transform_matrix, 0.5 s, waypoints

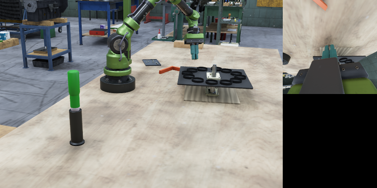R 319 305 112, 17 -34 -93, 90 44 0, 6. Camera 563 -1418 504, -28 90 -33, 95 30 1
matrix: -0.412 0.896 0.168 0.319 0.830 0.445 -0.337 0.305 -0.376 0.001 -0.927 0.112; gripper: 0.006

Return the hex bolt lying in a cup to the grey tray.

matrix: -0.853 0.393 0.345 0.227 0.366 0.920 -0.143 0.379 -0.373 0.004 -0.928 0.096; gripper: 0.000
